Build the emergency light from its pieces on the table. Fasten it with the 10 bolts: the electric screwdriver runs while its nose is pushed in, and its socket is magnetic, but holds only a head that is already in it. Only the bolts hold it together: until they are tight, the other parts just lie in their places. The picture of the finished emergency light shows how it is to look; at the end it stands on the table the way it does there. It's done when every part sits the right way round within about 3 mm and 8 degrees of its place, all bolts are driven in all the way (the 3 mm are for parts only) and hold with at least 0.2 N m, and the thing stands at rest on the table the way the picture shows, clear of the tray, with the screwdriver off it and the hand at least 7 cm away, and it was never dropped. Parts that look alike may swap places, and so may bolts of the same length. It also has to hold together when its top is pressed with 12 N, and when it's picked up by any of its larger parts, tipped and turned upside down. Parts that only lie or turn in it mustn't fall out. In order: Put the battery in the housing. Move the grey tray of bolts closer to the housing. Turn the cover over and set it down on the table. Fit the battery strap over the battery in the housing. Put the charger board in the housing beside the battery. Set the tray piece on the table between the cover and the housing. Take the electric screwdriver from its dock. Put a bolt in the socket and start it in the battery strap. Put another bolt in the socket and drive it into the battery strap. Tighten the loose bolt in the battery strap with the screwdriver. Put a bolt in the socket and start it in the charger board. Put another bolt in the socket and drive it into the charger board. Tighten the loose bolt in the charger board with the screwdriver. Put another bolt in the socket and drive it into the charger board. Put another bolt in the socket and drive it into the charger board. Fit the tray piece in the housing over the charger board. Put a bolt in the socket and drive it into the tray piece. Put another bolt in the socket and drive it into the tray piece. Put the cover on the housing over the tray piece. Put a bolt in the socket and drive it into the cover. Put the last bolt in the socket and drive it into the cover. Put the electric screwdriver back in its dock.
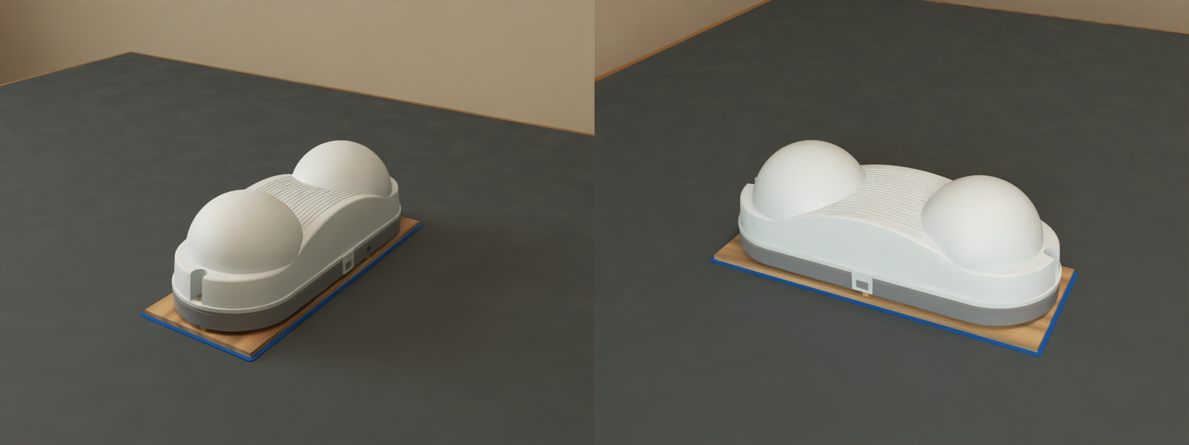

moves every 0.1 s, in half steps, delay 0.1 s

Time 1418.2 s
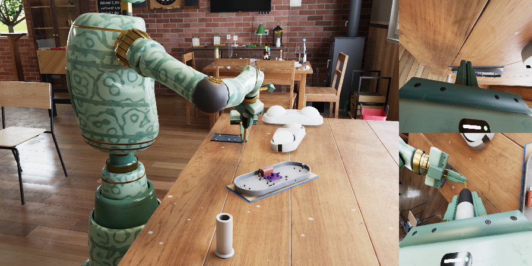C518 R543590560506582558552547428030e507542465 L543617580498573431600500497001e482560647

R498498501500532523500
R498498501500530521500
hold
R500498500500498500500
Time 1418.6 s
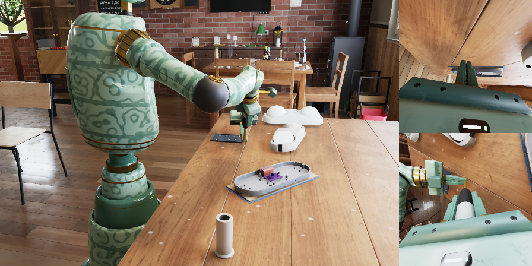C518 R542590561506582556527553419030e508542465 L543617580498573431600500497001e482559647

R500500500501494496500
hold
hold
hold
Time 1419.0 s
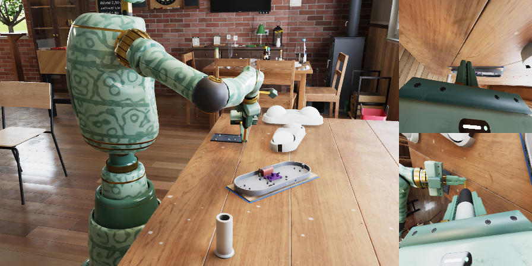C518 R543590560506582557530553420030e508542465 L543617580498573431600500497001e481560647

hold
hold
hold
hold
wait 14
